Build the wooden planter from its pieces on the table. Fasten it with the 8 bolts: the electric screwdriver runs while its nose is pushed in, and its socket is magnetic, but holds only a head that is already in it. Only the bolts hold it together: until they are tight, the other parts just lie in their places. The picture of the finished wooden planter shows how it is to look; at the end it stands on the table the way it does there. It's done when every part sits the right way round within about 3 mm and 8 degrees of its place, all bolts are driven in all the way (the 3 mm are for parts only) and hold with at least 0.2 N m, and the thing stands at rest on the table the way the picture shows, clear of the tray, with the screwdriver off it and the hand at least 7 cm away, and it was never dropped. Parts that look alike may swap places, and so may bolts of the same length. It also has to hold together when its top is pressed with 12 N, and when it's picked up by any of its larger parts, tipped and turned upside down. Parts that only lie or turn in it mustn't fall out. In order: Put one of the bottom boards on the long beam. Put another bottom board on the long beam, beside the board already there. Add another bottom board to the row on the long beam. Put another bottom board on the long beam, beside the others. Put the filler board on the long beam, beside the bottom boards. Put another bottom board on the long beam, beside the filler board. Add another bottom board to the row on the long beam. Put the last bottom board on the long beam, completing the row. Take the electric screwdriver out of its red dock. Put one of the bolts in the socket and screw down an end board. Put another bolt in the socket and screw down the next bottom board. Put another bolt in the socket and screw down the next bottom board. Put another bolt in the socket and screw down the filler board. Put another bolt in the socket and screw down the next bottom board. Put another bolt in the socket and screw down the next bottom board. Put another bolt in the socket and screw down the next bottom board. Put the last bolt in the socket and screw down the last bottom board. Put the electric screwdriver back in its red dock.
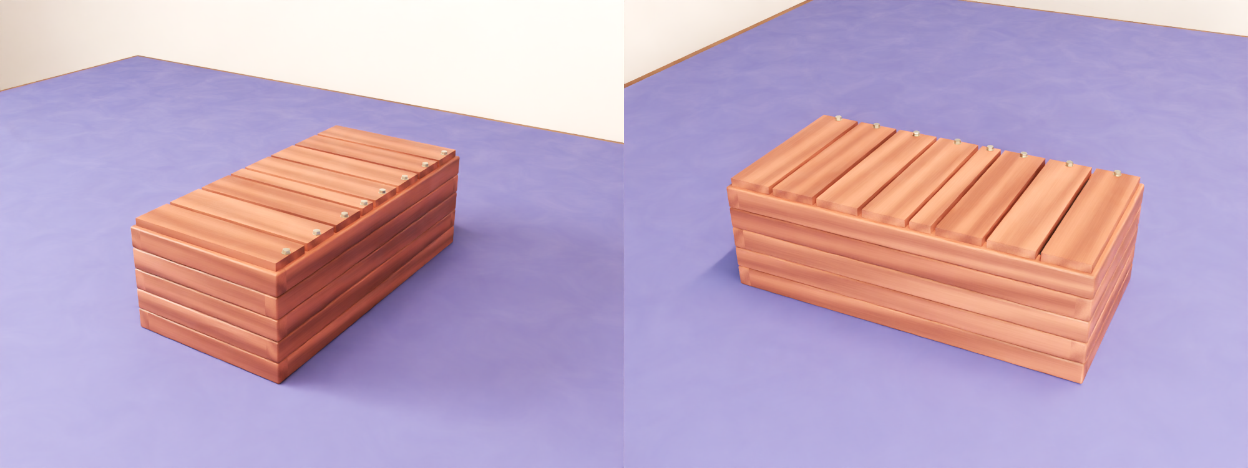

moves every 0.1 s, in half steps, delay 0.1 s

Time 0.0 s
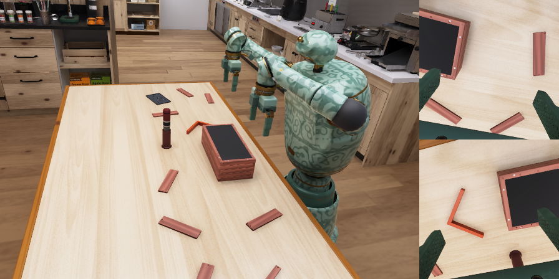C530 R537631600501600498528498404110e549594669 L557628500500600499527499404110e608587449

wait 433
R503496501 L503496501
R503488501e505486502 L503488501e509480504
R503474501e512468500 L503472501e515458508
R505458502499500503500e516452500 L505456502499500503500e518442513
R505446502e519440501 L505446502e519434515
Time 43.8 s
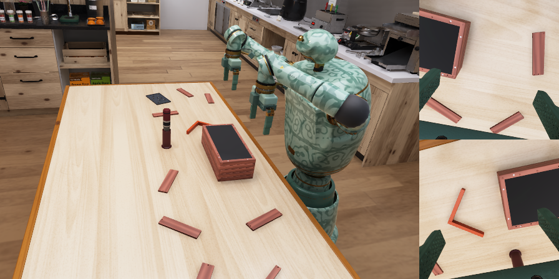C530 R537628601501600498527498404110e550591669 L557626500500600499527499404110e609583450

R503440501e520432498 L503442501e518428515
R500436500e521426497 L500436500e516422516
R500434500e520424498 L500434500e515422515
R500434500e517424498 L500434500e511422512
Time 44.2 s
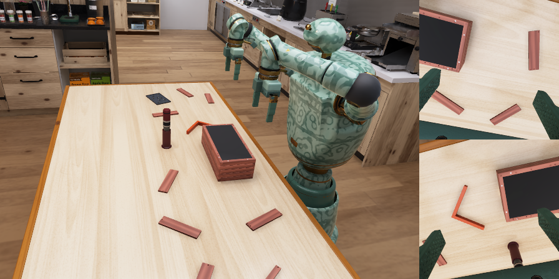C530 R538616601500600498527498404110e554577669 L558613500500600499527499404110e614568454

R500442500e512430498 L500442500e508428510
R497450499500500500500e508438498 L499450498500500500500e505436504
R498462501e504450500 L499462498e500448500
R500476500e500464500 L500476500e496462497
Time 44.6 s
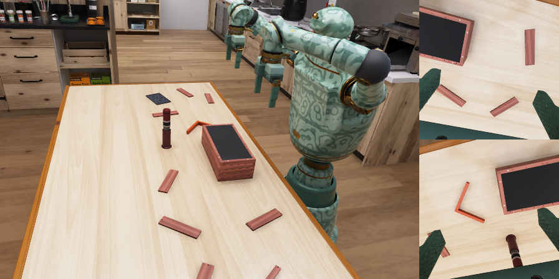C530 R537603601500600498528498404110e559563668 L557601500500600499527499404110e617554458

R500490500500500500500 L498490501e495478496
Re496494500 L498498501500500500500
R500500500
hold
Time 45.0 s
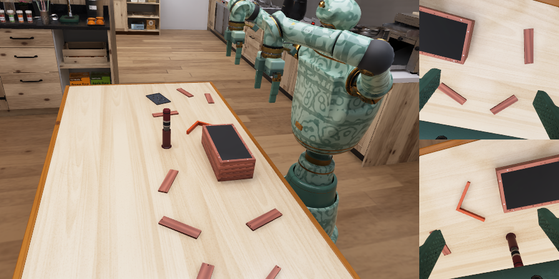C530 R537600601500600498527498404110e559558668 L557598500500600499527499404110e616549458

R500496500500500500500
hold
hold
hold
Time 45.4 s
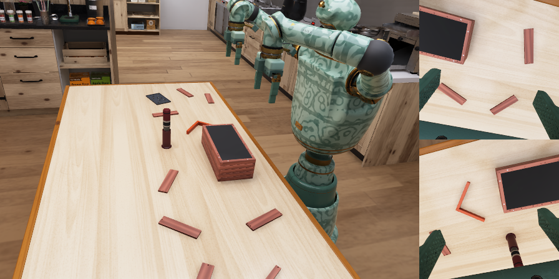C530 R537600601500600498527498404110e559558668 L557598500500600499527499404110e616549458

hold
hold
L497500499501500502500
L493502499502500504500
L484504500504502507500
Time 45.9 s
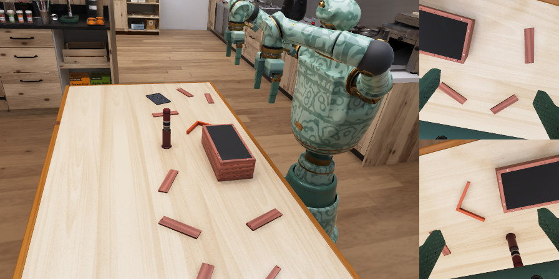C530 R537600601500600498527498404110e559558668 L556598500499600499527500404110e616549457

L477506499504502511500e501504497
L471508497505500513500
L463508495507502517500e502508495
L453508494507504521500
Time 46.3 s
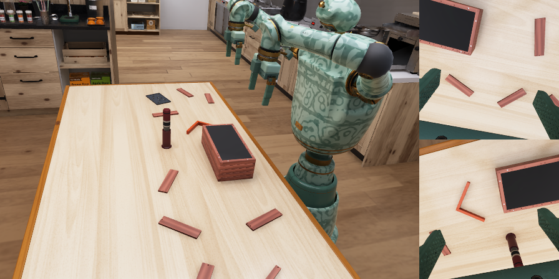C530 R537600601500600498527498404110e559559668 L551600499491600503526505404110e616551457

L445508491505504527500e501514490
L440508490506506531500e501514490
L433506486505508534500
L426502481502510538500e502522487
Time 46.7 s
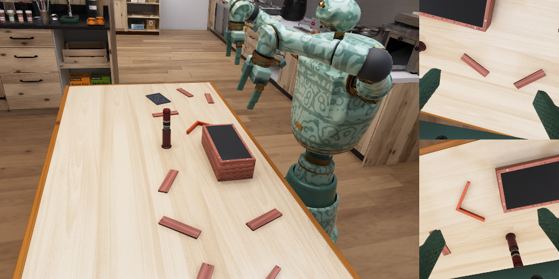C530 R537600601500600498527498404110e559559668 L537602497470595508519515403110e616555454

L421496477501512543500e505518488
L418490474496516548500e506520485
L418486472492518552500e505526484
L419478469489520556500e507528483
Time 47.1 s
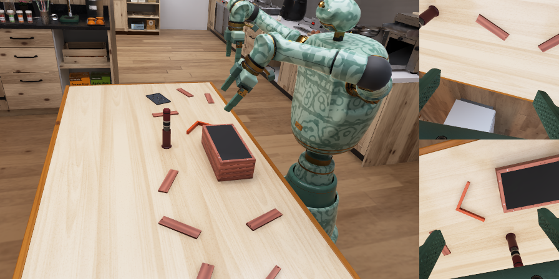C530 R537600601500600498527498404110e559558668 L521601493446584511505517402110e616558453

L421474468484524559500e507530483
L428464469478526560500
L439460472473528563500e509530484
L450456475465532565500
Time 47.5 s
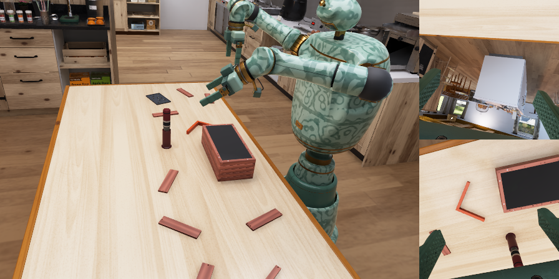C530 R537600601500600498527498404110e559558668 L505595486419557515483501401110e617564449

L461452483457536567500e512530484
L475452491449538569500
L490452503440540569500
L504460516431542570500
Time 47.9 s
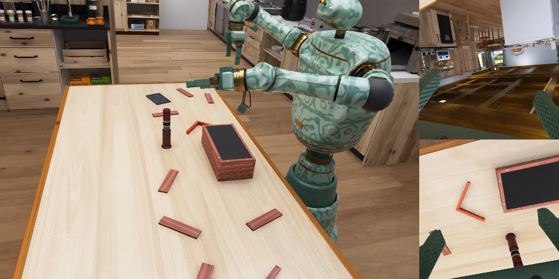C530 R537600601500600498527498404110e559557668 L498585483405516528467450420110e619571446

L515466528421542568500
L526478538413542566500e500520496
L531492545409542563500
L533510548406542562500
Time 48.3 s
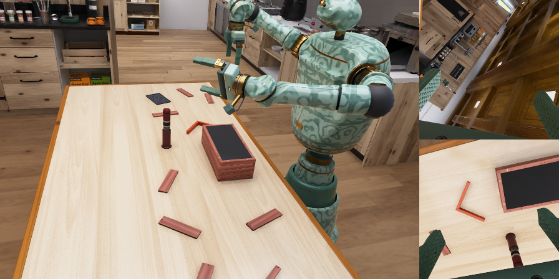C530 R537600601501600498527498404110e559559668 L502581490415498553487404476110e619575445

L536516549405542563500
L539536542405542561500
L539552534405544556500
L539568522406546553500
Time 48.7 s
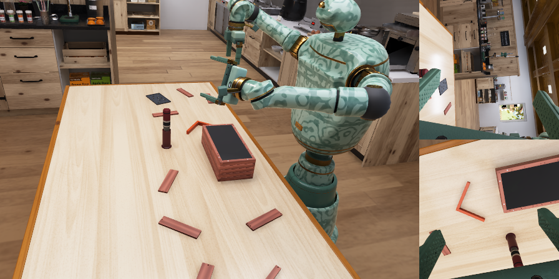C530 R537600601500600498527498404110e559559668 L509588498435510575533415540110e617575446

L539576508409548547500e489504506
L538582495414550542500
L537584480419550535500e488504507
L536582466421550530500
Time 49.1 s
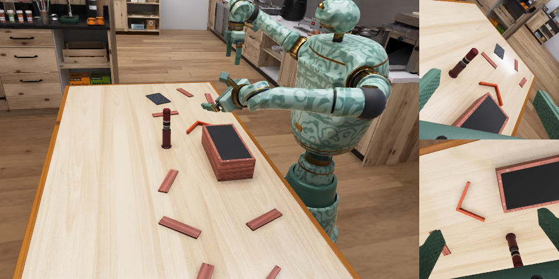C530 R537600601500600498527498404110e559559668 L516602498452538579569460560110e616576447

L534584454425550525500e489502506
Re500496500 L531576444431548519500e489506506
L529570436434546513500e489504506
L529556432440544507500e489496508
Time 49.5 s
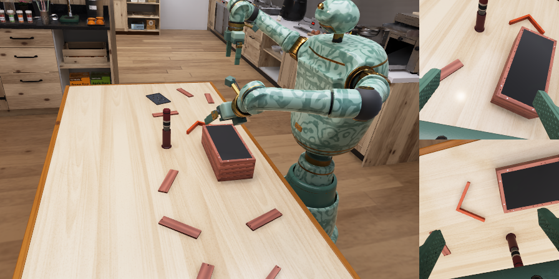C530 R537600600500600498527498404110e559558668 L523620486470573562593507537110e614577448

L531556428442542502500e488502507
L525542429447538499500e491500505
L524534428452534496500
L524526432459530495500e492500507
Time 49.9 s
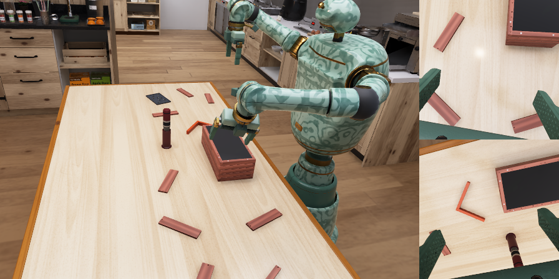C530 R537600601500600498527498404110e559559668 L529630473483590539599515507110e612577448

L523516437462528493500e492502507
L521514443467524490500
L518514449472520490500e491504505
L513508452476518493500
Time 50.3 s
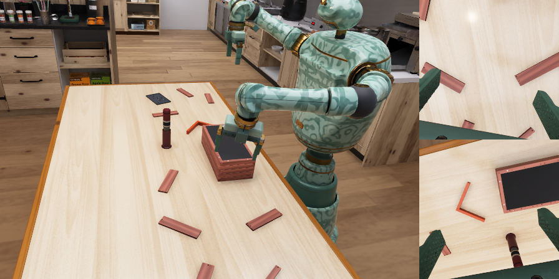C530 R537600601500600498527498404110e559558668 L534634459494599515598508483110e611577450

L512504459478514494500e497504499
L512496468483510493500
L512500475487508493500
L505496484491506496500
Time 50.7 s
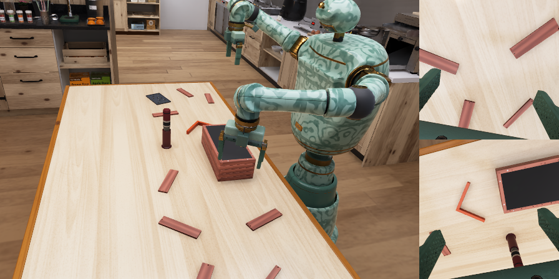C530 R537600601500600498527498404110e559559668 L536635452499600503597502474110e610578450

L506500490494504497500e498506501
hold
hold
hold
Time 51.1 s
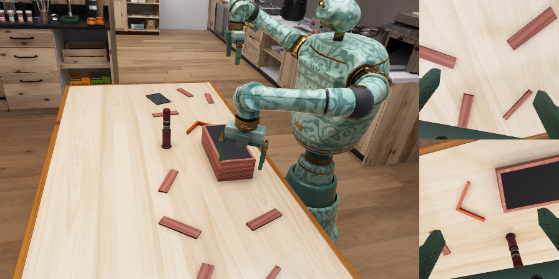C530 R537600601500600498527498404110e559558668 L537635450501600500596499472110e610578450

hold
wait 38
B501502500
B504506500
B508512500
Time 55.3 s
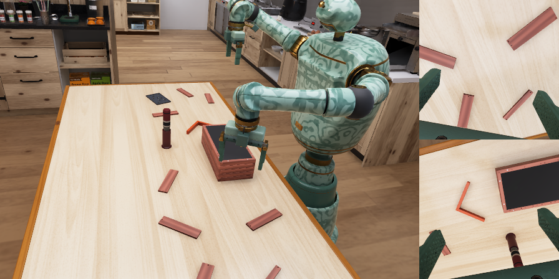C530 R537600600500600498527498404110e559558667 L537635450501600500596499472110e610578450

B511518500
B514524500
B517528500
B520532500
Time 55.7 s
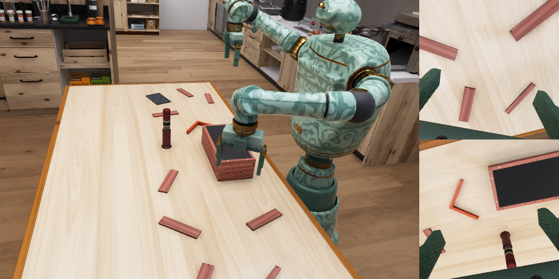C530 R534600591500600498527498404110e555558656 L534635440501600500596499472110e606578438

B523536500
B524538500
B525540500
B524540500
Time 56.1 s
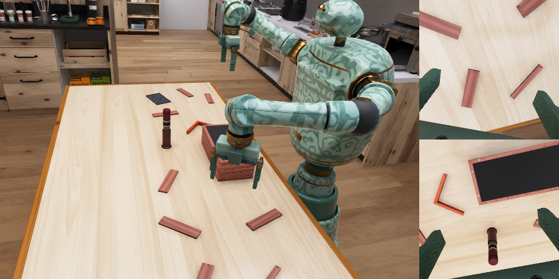C530 R529600573500600498527498404110e550558638 L528635422501600500596499472110e601578420

B524539500
B524538500
B522536500
B520532500
